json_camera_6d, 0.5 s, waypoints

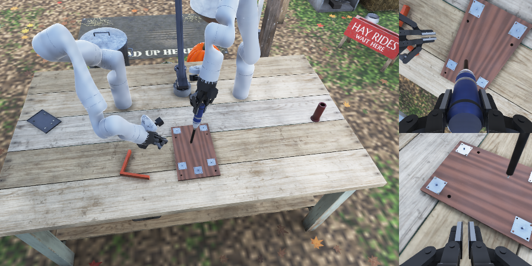R -166 32 1228, 49 17 85, 62 62 -48, 7. L 3 -102 1131, -22 76 61, 77 -25 58, 34. Camera 1844, 3 -63 -78
{"right": {"position": [-0.166, 0.032, 1.228], "rotation": [0.614, -0.764, -0.198, 0.618, 0.622, -0.480], "gripper": 0.007}, "left": {"position": [0.003, -0.102, 1.131], "rotation": [-0.595, -0.602, 0.533, 0.774, -0.250, 0.582], "gripper": 0.034}}

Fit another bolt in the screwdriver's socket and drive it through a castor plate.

{"right": {"position": [-0.347, 0.024, 1.221], "rotation": [0.727, -0.686, 0.033, 0.616, 0.631, -0.471], "gripper": 0.008}, "left": {"position": [-0.043, -0.030, 1.096], "rotation": [-0.924, -0.329, 0.196, 0.373, -0.657, 0.656], "gripper": 0.000}}
